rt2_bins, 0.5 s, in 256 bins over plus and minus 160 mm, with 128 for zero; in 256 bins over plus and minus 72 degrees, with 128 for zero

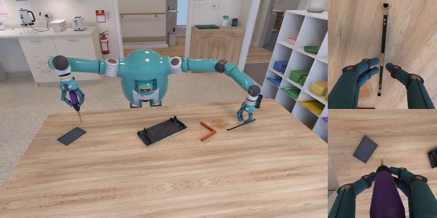R 474 -403 1021, 2 6 -100, 1 100 6, 24, tips 0 -20 144, 12 22 146, -12 20 146. L 475 631 804, -7 -2 -100, 93 35 -7, 14, tips 0 16 145, 12 -15 146, -12 -15 147. Base. Camera 1442 -44 1586, -83 12 -55, 14 99 0

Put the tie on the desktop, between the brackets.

0 128 128 128 128 128 128 236 128 128 128 128 128 128 128 128 128 129 128 118 128 128 127 227 128 128 128 128 128 128 128 128 128 128 128 128
